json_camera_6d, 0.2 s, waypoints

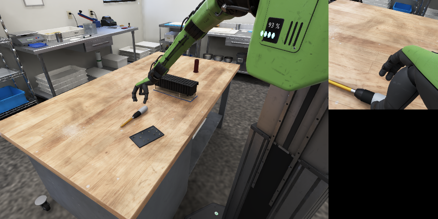R -138 -53 1033, -15 98 17, -84 -21 51, 52, tips 15 13 124, 24 80 126, 6 80 125, -10 40 66. Base. Camera 606, 0 -84 -54
{"arm": {"position": [-0.138, -0.053, 1.033], "rotation": [-0.530, 0.064, -0.845, -0.835, -0.212, 0.508], "gripper": 0.052, "thumb": [0.015, 0.013, 0.124], "index": [0.024, 0.080, 0.126], "middle": [0.006, 0.080, 0.125], "ring": [-0.010, 0.040, 0.066]}, "base": [0.000, 0.000, 0.000]}

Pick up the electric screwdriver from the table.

{"arm": {"position": [-0.138, -0.035, 1.044], "rotation": [-0.530, 0.063, -0.845, -0.835, -0.212, 0.508], "gripper": 0.052, "thumb": [0.015, 0.013, 0.124], "index": [0.024, 0.081, 0.126], "middle": [0.006, 0.079, 0.125], "ring": [-0.010, 0.040, 0.067]}, "base": [0.000, 0.000, 0.000]}
